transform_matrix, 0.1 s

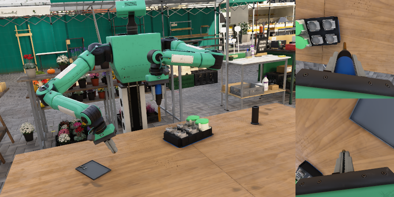R 592 -289 63, 4 40 -91, -37 -84 -39, 3. L 506 -17 261, 0 0 -100, 0 -100 0, 36. Base. Camera 1671 -445 600, -92 29 -27, 32 94 -7
right matrix: 0.928 -0.370 0.037 0.592 -0.353 -0.844 0.403 -0.289 -0.118 -0.387 -0.914 0.063; gripper: 0.003
left matrix: 1.000 0.002 0.004 0.506 0.002 -1.000 0.001 -0.017 0.004 -0.001 -1.000 0.261; gripper: 0.036
base: 0.000 0.000 0.000

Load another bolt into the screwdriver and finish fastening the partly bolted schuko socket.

right matrix: 0.996 -0.077 0.054 0.584 -0.094 -0.834 0.543 -0.263 0.003 -0.546 -0.838 0.070; gripper: 0.000
left matrix: 1.000 0.001 0.008 0.520 0.002 -1.000 -0.003 -0.060 0.008 0.003 -1.000 0.282; gripper: 0.000
